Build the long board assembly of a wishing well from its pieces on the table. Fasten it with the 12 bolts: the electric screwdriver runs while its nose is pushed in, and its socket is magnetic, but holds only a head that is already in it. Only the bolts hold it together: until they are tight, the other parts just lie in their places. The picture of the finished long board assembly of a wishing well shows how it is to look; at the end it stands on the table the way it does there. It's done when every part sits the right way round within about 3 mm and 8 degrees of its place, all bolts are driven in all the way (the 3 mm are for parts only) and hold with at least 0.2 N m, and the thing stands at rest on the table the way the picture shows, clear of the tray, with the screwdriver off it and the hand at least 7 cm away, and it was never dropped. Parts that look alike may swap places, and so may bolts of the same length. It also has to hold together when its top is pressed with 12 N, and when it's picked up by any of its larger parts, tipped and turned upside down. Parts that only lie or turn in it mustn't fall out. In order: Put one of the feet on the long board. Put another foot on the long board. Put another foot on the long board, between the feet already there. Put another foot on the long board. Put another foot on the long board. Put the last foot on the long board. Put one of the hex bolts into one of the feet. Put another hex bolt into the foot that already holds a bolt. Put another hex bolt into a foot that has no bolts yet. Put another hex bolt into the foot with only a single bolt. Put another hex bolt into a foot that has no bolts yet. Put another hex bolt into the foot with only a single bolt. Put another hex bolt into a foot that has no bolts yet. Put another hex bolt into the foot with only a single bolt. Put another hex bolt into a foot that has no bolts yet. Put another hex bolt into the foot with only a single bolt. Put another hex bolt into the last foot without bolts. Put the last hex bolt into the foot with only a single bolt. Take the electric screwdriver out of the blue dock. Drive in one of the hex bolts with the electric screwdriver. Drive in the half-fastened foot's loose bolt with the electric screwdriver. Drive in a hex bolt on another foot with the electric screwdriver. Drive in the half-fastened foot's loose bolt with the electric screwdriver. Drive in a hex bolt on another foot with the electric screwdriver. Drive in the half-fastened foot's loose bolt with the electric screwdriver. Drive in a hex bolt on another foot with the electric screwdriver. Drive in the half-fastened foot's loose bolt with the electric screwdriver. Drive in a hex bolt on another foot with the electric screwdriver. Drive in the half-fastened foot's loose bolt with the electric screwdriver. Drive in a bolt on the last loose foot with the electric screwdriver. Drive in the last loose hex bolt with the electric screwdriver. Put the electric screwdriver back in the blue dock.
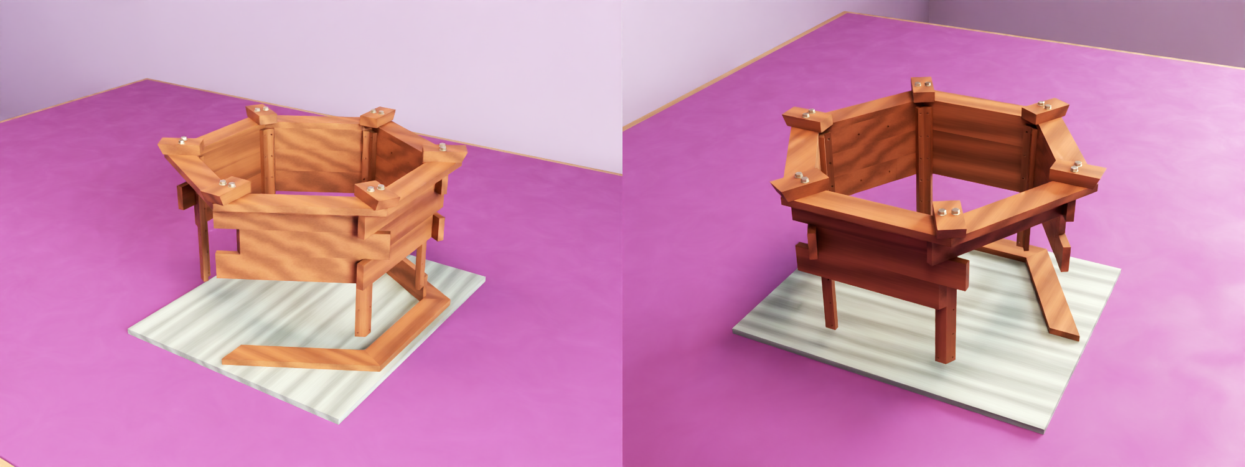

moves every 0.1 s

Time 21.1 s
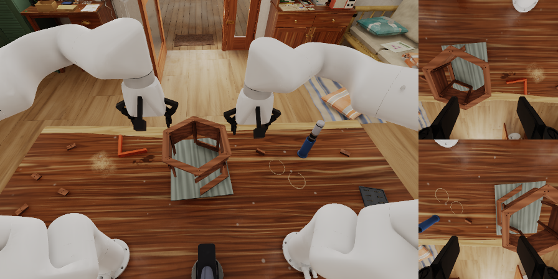C550 R530624363500600500400500496089e601563283 L455613359499600500400499496089e391563275

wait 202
R500500500500500500460
R501501501500502500460
R502504502500504500460
R504508505500508500460
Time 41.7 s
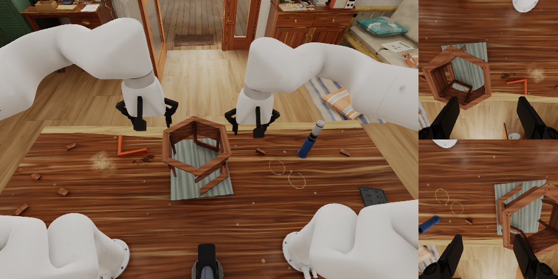C550 R531625363500600500400500498075e601563283 L455613359499600500400499496089e391563275

R506512509500512500460
R508514512500516500460
R509516513500518500467
R510517513500520500500
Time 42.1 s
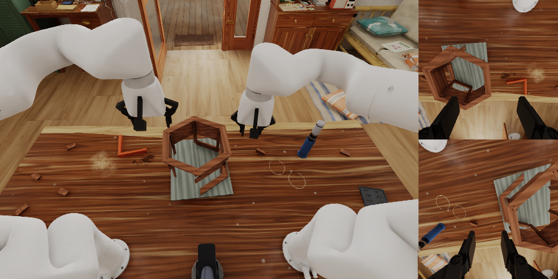C550 R533630367500600500402500519038e598562283 L455613359499600500400499496089e391563275

R510516514500520500500
R509515514501519500500
R510516515501519500500
R511516515500520500500
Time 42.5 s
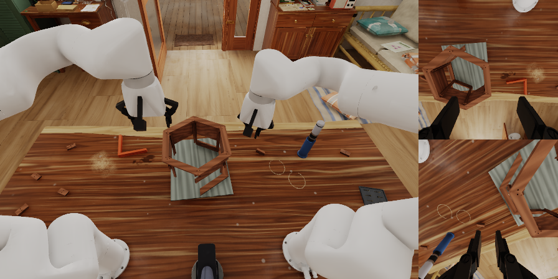C550 R537637373501600500411501546023e594561284 L455613359499600500400499496089e391563275

R511515514500520500500
R511515515501520500500
R510515514501519500500
R510516514500519500500
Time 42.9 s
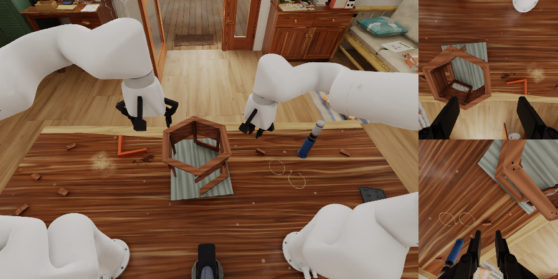C550 R542643379501600500427501569023e590560287 L455613359499600500400499496089e391563275

R510515515500519501500
R510516516500519501500
R509516515501520500500
R508517514501520500500
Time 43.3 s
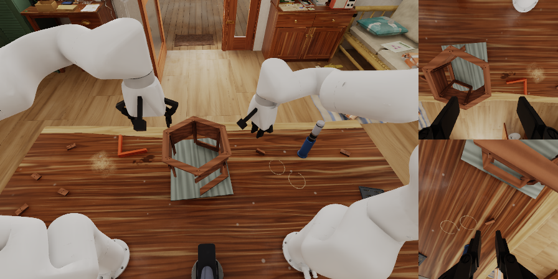C550 R546650385500600499449501586023e585559291 L455613359499600500400499496089e391563275

R508517513501519500500
R509519512500519500500
R509518512500519500500
R508519512500519500500
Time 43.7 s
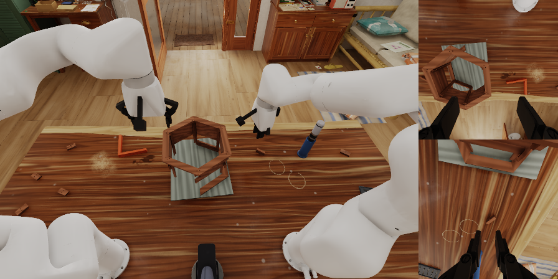C550 R549657390500600499474501597023e581559296 L455613359499600500400499496089e391563275

R508519511501520500500
R507520510501520500500
R506521509501520500500
R505522509500519500500
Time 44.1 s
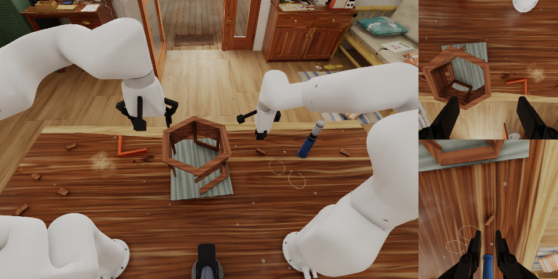C550 R552665395500600500503500600023e576560301 L455613359499600500400499496089e391563275

R505522508500519500500
R505522506500519500500
R503523505501520500500
R503524504501520500500
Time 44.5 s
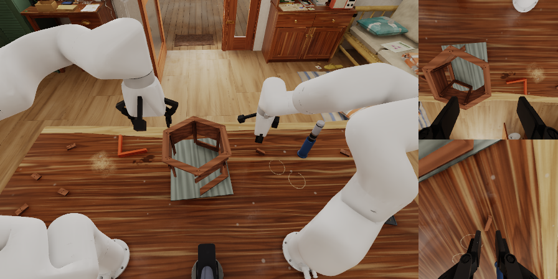C550 R554675398501600499530500595023e571562308 L455613359499600500400499496089e391563275

R502523503501519500500
R502522501500516500500
R501522500500513500500
R500516500501508500500
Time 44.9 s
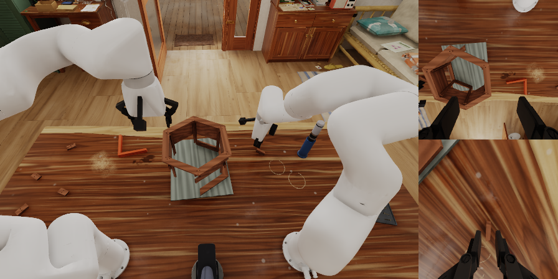C550 R554684398501600499552500585023e566564313 L455613359499600500400499496089e391563275

R500511500
R500505500
hold
hold
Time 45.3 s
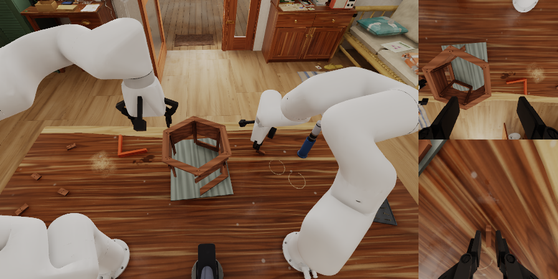C550 R554687398501600500554499584023e565564314 L455613359499600500400499496089e391563275

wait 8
R500502501
R500505501
R499510500e492504506
R499514500
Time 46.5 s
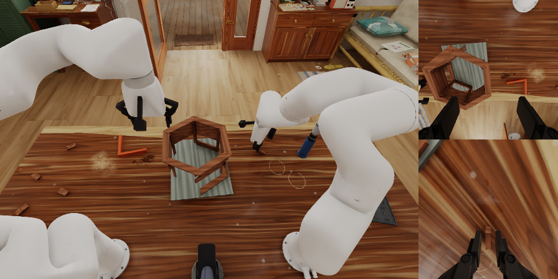C550 R554689399501600500554500584023e564565315 L455613359499600500400499496089e391563275

R499516500
R501514500
R500510500
R500507500
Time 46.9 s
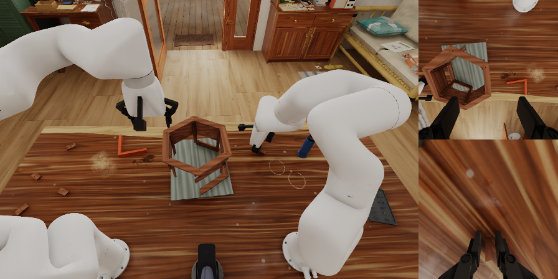C550 R554694398501600500554500584023e561567319 L455613359499600500400499496089e391563275

hold
hold
R500500500500500500476
hold
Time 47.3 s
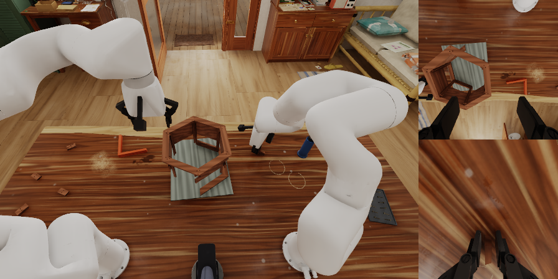C550 R554695399501600500554500584022e561568319 L455613359499600500400499496089e391563275

hold
hold
hold
hold
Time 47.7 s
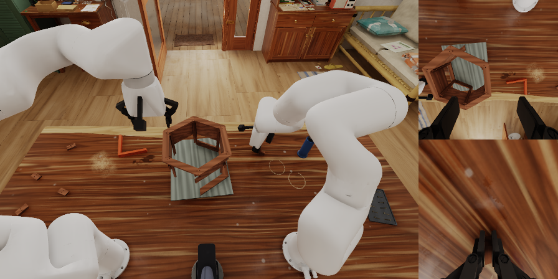C550 R554695399501600500554499584010e561568319 L455613359499600500400499496089e391563275

hold
hold
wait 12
R500499500 L501499500500500500460
R500495500 L506498499500498500460
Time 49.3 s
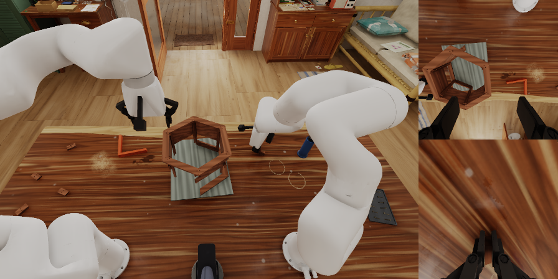C550 R554695399501600500554500584010e561568319 L455613359499600500400499495088e391563275

R500490500499500501500 L513495499500496500460
R500481501498501502500 L524490498500493500460
R500473501496502504500 L533484497500490500461
R498463500493503508500 L542481495500488500500
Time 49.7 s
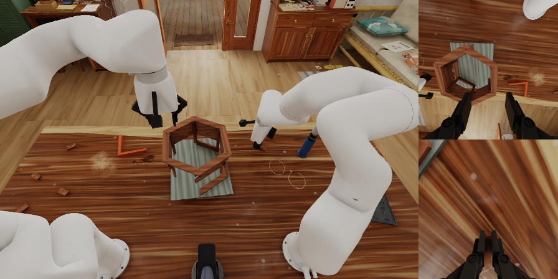C550 R554686399497600497556504583010e564565316 L466608358499600500401499484052e396561277

R496458497489504512500 L546479495500486500500
R493455496487504514500 L549478495500485500500
R490456495486505515500 L550481494500485500500
R487458492486505515500 L549491495500485500500
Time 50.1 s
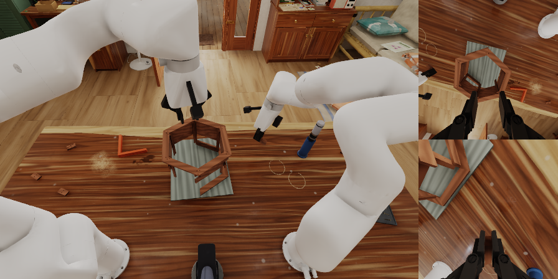C550 R551669397477596482558528576010e570563313 L485600356499600500407499464036e409559283

R485459491486504515500 L542503496499487500500
R481460488486504515500 L527514498499492500500
R477461488486505515500 L509517500
R474464486485505515500 L500513501
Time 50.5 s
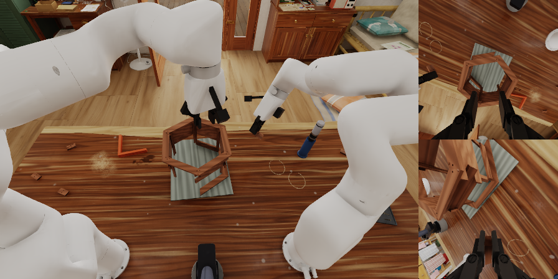C550 R543653392458584467555553565010e572563313 L495605355499600499411499455036e416559287

R474465486486504515500 L499509501
R472468484486504515500
R469469483486505516500 L499501501
R466473482486505516500 L500500500
